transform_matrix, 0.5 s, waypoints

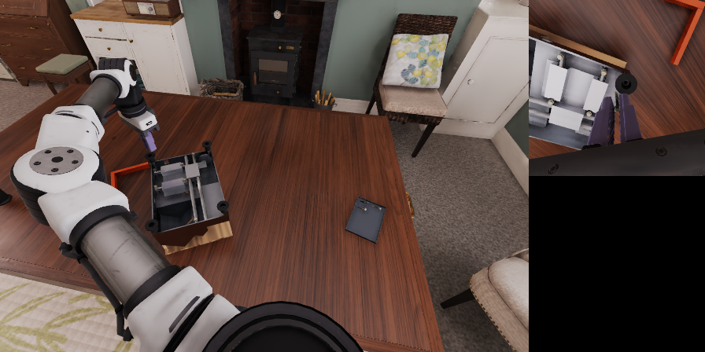R 737 461 195, 0 1 -100, 45 89 0, 8. Base. Head 11 48. Camera 247 15 686, 66 13 -74, 19 -98 0
matrix: -0.892 0.452 -0.004 0.737 0.452 0.892 0.006 0.461 0.006 0.003 -1.000 0.195; gripper: 0.008
base: 0.000 0.000 0.000
head: 0.189 0.839

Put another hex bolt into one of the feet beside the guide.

matrix: -0.908 0.419 0.013 0.738 0.420 0.908 0.003 0.477 -0.010 0.008 -1.000 0.187; gripper: 0.000
